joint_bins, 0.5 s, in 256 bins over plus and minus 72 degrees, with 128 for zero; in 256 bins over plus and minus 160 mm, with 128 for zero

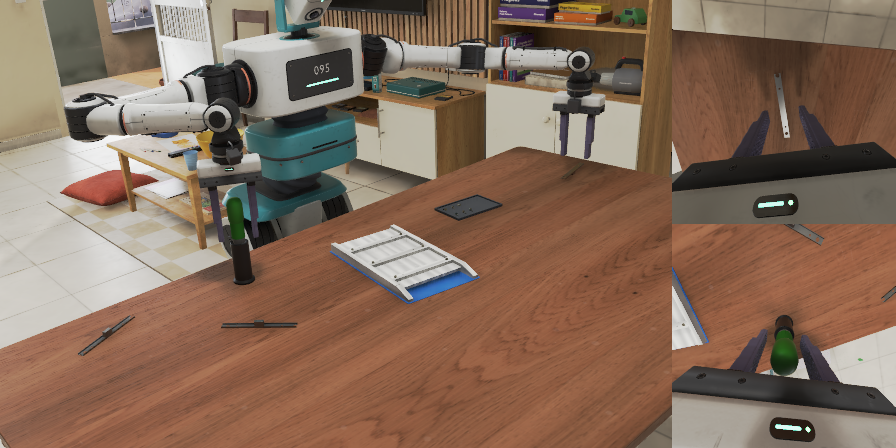R joints 92 95 -92 136 -90 91 -108, 284 -369 113, 0 0 -100, -50 -86 0, 62. L joints 65 69 -58 51 78 -91 -97, 442 648 64, -1 0 -100, 97 23 -1, 55. Torso joints 305. Base. Camera 1553 -1097 722, -73 57 -39, 64 77 -7

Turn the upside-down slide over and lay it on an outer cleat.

133 127 136 127 137 137 129 123 125 127 128 120 129 133 122 72 128 128 128 128
